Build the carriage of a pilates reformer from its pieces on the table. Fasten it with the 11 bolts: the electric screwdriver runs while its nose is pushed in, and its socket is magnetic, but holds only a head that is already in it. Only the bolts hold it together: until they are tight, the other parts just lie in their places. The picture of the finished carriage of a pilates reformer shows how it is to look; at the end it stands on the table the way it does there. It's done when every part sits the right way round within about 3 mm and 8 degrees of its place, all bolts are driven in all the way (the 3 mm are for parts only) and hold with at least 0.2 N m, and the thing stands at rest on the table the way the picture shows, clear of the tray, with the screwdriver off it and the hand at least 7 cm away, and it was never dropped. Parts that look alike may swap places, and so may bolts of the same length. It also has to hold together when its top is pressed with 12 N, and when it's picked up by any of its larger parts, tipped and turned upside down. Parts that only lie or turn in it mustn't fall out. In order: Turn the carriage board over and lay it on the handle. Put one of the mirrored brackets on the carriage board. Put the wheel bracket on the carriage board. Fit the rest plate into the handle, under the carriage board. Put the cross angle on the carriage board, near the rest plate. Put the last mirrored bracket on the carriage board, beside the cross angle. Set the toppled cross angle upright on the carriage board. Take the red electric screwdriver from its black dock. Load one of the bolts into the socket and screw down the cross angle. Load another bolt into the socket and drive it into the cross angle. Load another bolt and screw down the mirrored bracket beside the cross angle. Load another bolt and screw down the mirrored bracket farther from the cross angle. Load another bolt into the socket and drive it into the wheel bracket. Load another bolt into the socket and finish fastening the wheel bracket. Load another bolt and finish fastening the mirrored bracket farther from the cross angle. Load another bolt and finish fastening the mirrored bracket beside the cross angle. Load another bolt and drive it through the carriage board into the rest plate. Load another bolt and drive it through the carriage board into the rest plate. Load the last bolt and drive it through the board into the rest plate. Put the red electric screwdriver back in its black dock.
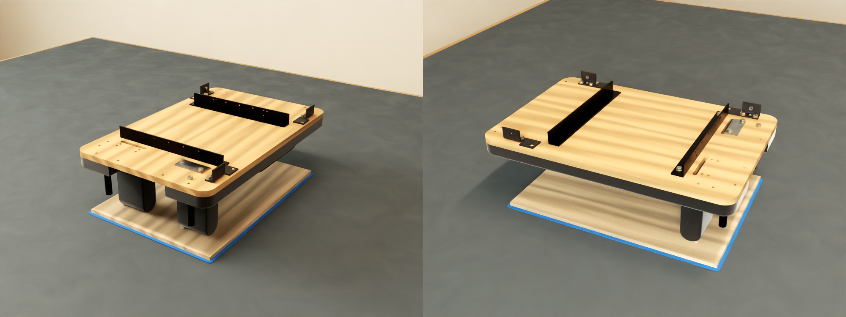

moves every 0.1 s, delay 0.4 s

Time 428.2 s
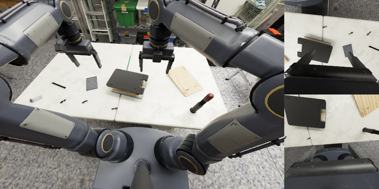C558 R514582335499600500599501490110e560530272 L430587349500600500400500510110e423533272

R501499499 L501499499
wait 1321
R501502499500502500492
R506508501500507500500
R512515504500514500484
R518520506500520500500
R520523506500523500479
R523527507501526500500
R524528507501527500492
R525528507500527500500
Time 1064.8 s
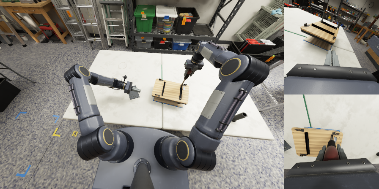C558 R588640381500600499600500491035e580557307 L496671364595526485490478403002e417591334

hold
L500500499500500500500
hold
R500504499
hold
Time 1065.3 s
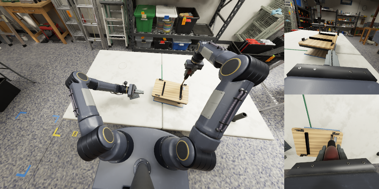C558 R588640381500600499599500490035e580557307 L503670361599511490490500400002e410602333

R500501498
R499498498
R491498498501500494500
R482500497501500487500
R474502496501500480500
R471505496501500478500
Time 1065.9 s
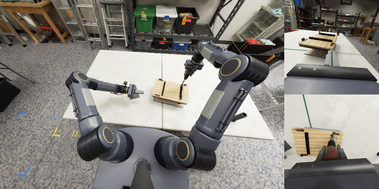C558 R588640381500600499599500490035e580557307 L502670360599511490490500400002e410602333

R472508497501500478500
R475509497501500479500
R482507498501500486500
R492502498501500494500
R499493498500500500500 L501499499
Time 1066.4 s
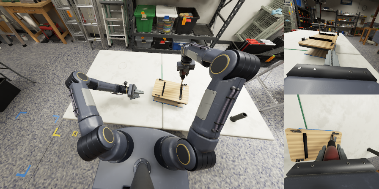C558 R580640380523597501597477489035e566551307 L502670360599511490490500400002e410602333

R503485499500500504500
R505482500500500506500
R505485499500500507500
R498488497499500507500
R489488495499500508500
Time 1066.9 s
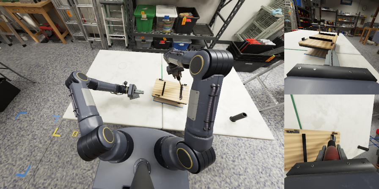C558 R571642379548587503587452489035e553552309 L503670360599511490490500400002e410602333

R474489493499500508500
R460490491500500508500
R452493490500500508500
R450494489499500508500
R451495488499500508500
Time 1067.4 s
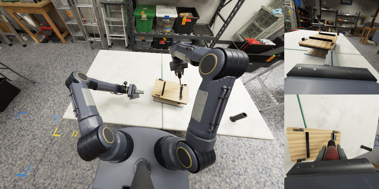C558 R570635378537593502593464489035e558549306 L502670360599511490490500400002e410602333

R451495488499500508500
R453495487500500507500
R451494486500500507500
R451494486499500507500
R449494486499500508500
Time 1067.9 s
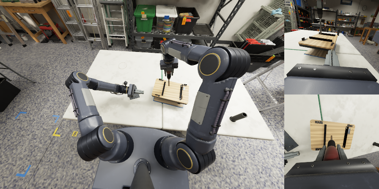C558 R546632374522597501597478490035e554546303 L502670360599511490490500400002e410602333

R451494488500500508500
R453494489500500507500
R461495490499500506500
R469495492499500505500
R482496495500500504500
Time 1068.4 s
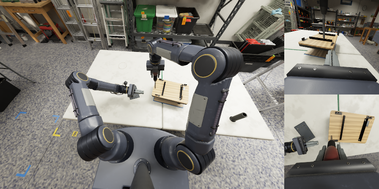C558 R523630368511599499599489490035e548545301 L503670360599511490490500400002e410602333

R494497498
hold
hold
hold
hold
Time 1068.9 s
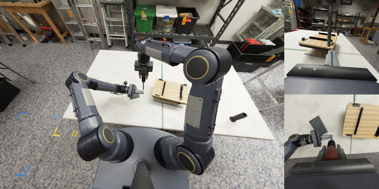C558 R501628363500600498599500490035e543546301 L503670360599511490490500400002e411602333

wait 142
L498496503
L494493508
L494492508
L498492503
L501492500
L502493499
